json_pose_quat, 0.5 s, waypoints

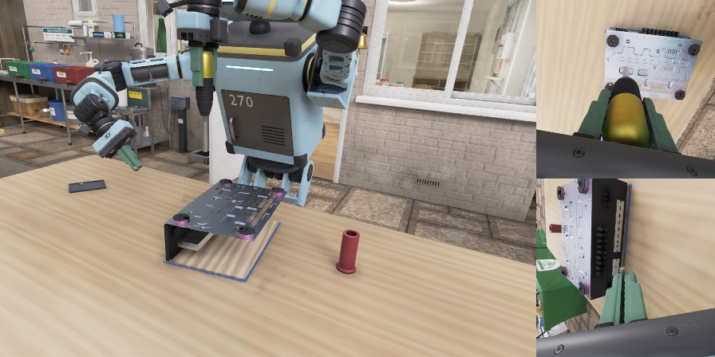R 500 -152 166, 0 76 -65, 42 -59 -69, 2. L 552 125 422, 0 0 -100, -100 -5 0, 36. Base. Camera 1147 572 480, -84 -41 -35, -45 89 5
{"right": {"position": [0.500, -0.152, 0.166], "rotation": [0.409, -0.887, -0.196, -0.090], "gripper": 0.002}, "left": {"position": [0.552, 0.125, 0.422], "rotation": [0.002, -0.724, 0.690, 0.000], "gripper": 0.036}, "base": [0.000, 0.000, 0.000]}

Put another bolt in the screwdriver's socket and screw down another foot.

{"right": {"position": [0.522, -0.058, 0.195], "rotation": [0.467, -0.751, -0.396, -0.247], "gripper": 0.000}, "left": {"position": [0.543, 0.084, 0.437], "rotation": [0.001, -0.709, 0.706, 0.000], "gripper": 0.000}}
